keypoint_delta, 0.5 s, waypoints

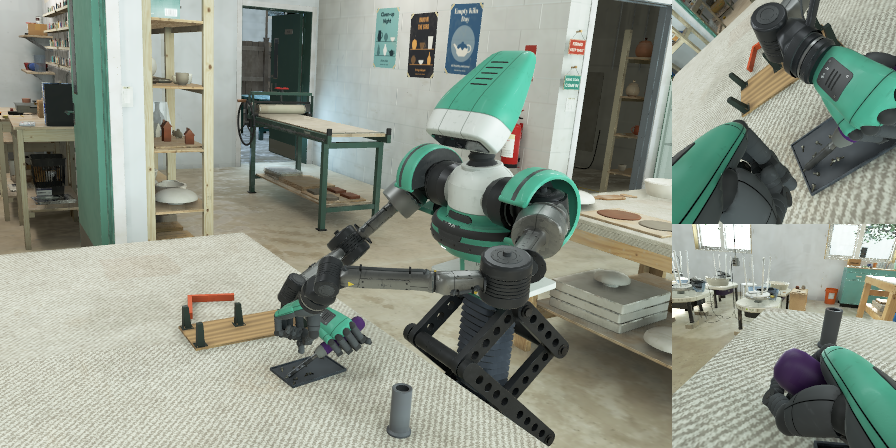R 95 642 1316, 64 77 2, 37 -28 -88, 0, tips 36 62 104, 20 35 72, 5 36 69, -9 32 63, -22 31 60. L -45 591 1211, 0 100 -1, 61 -1 -79, 0, tips 21 -44 81, 17 -48 124, 6 -43 74, -10 -40 66, -22 -39 60. Base. Camera 686, 1 25 97, 100 -5 0

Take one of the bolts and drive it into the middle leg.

R496506511520481444514473446t499503499i502510483m501509487r499512491l500508489 L500500500i500499501m500500500r500500500
